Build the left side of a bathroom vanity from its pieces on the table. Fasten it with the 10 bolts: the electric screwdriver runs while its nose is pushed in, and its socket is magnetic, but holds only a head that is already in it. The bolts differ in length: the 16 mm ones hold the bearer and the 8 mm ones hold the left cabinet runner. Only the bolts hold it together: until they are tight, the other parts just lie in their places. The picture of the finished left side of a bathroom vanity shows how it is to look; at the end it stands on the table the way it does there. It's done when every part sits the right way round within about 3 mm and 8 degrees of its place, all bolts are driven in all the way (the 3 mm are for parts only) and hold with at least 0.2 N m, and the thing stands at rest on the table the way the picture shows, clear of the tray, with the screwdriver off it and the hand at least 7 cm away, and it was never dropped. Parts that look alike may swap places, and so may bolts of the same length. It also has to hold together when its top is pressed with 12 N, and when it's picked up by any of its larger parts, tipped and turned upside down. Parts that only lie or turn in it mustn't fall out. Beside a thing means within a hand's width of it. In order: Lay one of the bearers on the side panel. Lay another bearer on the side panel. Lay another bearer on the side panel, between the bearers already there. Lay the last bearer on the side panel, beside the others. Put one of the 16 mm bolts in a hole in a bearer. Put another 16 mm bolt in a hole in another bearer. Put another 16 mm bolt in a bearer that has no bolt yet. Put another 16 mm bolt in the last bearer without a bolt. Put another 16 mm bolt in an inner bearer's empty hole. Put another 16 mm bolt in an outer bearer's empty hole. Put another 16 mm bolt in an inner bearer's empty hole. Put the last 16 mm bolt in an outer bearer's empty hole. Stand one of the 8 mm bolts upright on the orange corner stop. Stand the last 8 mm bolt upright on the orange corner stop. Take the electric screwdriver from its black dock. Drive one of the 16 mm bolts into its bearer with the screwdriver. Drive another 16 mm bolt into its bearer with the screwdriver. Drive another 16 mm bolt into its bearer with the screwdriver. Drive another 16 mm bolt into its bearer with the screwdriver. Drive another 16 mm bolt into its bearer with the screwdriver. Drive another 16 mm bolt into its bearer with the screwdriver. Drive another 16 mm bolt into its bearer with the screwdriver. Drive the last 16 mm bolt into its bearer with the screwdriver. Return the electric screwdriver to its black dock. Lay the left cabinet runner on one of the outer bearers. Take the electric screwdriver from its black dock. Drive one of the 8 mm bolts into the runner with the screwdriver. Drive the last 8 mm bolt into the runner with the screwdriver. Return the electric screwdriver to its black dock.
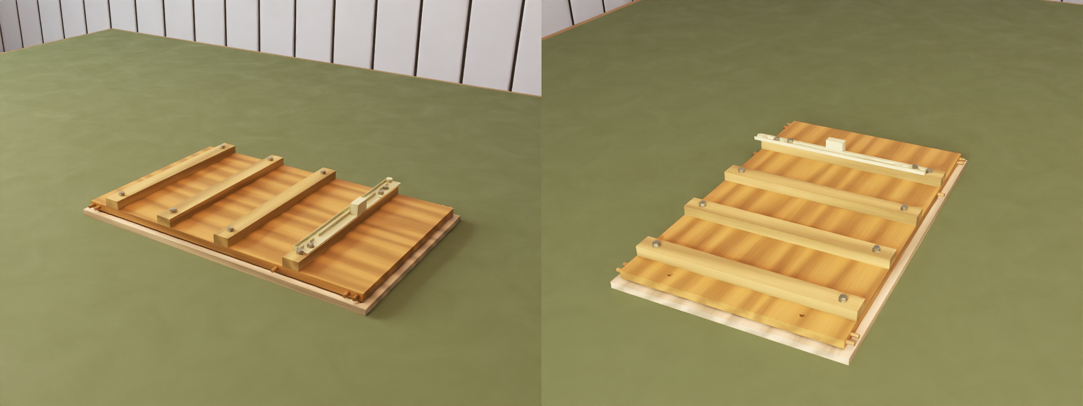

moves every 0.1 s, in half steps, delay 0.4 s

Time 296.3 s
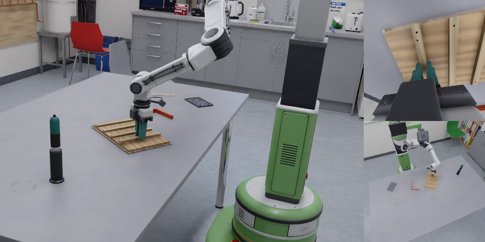C521 R464676647500600500440500580015e530572628

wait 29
R502498499499500498500
R503498497
hold
hold
hold
R502500499
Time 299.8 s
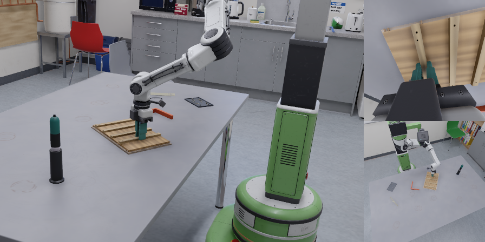C521 R464676647500600499440501580015e530571628

hold
R503500500
R501500502
R498502501e492496499
hold
